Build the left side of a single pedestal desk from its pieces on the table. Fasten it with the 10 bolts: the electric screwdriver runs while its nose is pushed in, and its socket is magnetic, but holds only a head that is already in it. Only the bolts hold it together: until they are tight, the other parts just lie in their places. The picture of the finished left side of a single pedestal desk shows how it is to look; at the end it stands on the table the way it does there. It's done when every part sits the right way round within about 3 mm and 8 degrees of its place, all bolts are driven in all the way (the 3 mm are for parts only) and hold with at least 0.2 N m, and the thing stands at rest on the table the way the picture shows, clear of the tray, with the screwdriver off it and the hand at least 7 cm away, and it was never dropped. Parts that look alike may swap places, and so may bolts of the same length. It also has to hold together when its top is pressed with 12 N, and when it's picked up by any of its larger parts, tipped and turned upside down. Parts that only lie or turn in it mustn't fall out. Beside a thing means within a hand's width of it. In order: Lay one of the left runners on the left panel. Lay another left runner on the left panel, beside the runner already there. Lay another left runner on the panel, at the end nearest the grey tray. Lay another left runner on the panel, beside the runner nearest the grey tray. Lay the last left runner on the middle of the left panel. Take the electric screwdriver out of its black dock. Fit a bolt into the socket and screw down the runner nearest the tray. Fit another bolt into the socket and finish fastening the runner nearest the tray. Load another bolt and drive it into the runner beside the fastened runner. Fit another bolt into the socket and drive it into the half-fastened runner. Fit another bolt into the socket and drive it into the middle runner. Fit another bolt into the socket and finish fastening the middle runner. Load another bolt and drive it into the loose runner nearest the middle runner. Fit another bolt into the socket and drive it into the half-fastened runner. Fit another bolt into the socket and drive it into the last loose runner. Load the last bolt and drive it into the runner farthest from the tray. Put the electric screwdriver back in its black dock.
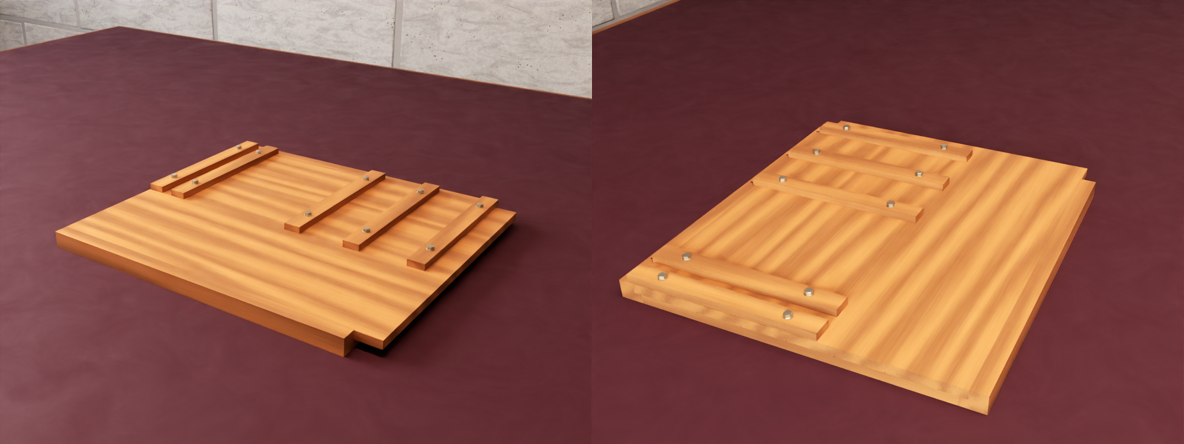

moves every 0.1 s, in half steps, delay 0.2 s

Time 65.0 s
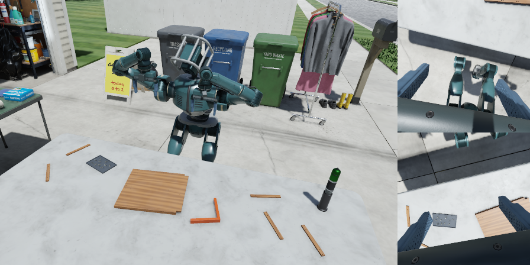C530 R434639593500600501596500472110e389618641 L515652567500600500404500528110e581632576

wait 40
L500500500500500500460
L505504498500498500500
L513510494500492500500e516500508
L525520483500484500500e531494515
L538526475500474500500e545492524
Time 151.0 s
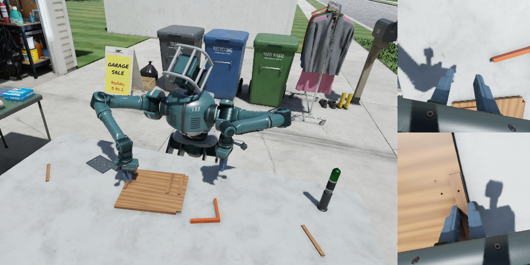C530 R421724509499600499401500512014e380640564 L540694502500600500455500410034e608638532

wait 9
R500506500500500500514
R500506500500500500508
hold
hold
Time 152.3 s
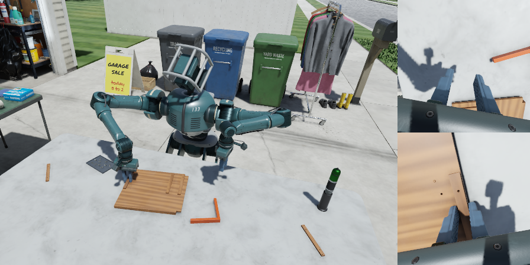C530 R421725509500600500401500512022e380640564 L540694502500600500455500410034e608638532

R502496501
R501488498
R499478497
R498470499
R500466500
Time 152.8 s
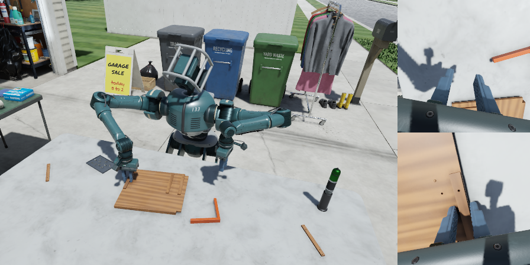C530 R421723509500600500401500511022e380639565 L540694502500600500455500410034e608638532

R499462502
R499462502500500500538
R500468500
R501478498
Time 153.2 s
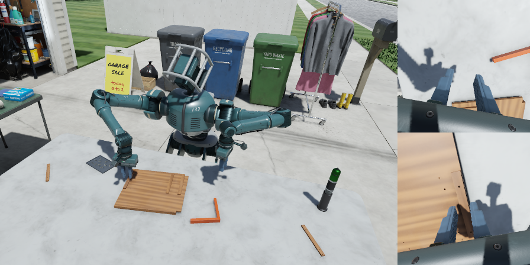C530 R421715509500600499401500512024e379636567 L540694502500600500455500410034e608638532

hold
R498498499
hold
hold
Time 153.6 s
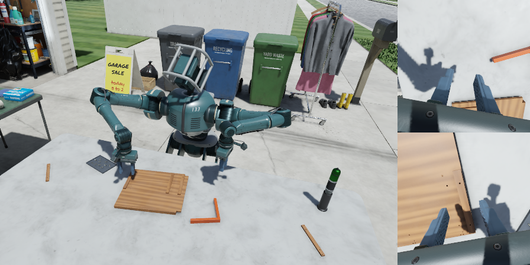C530 R421712509500600499401500512059e379635568 L540694502500600500455500410034e608638532

hold
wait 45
R500500500500500500510
R492500499500498500500
R481500500500496500500
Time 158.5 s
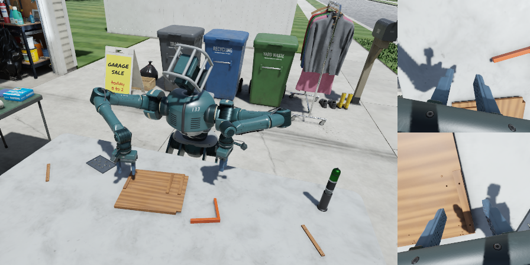C530 R421712509500600499401500512065e379635568 L540694502500600500455500410034e608638532

R466500501500492500500
R449500500500488500500
R427502496500486500500
R408502496502482501500
